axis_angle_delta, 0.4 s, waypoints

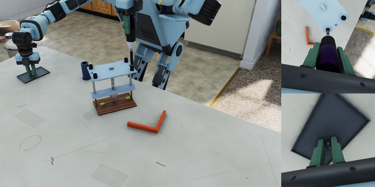R 626 -281 15, 0 0 -100, -71 70 0, 15. L 458 309 373, 0 -2 -100, -98 -19 0, 37. Base. Camera 1160 980 762, -61 -54 -58, -66 75 -1

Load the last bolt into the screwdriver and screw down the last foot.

right position: 0.0 0.1 0.5
left position: 0.0 0.0 0.1; gripper: 0.1
base: 0.0 0.0 0.0
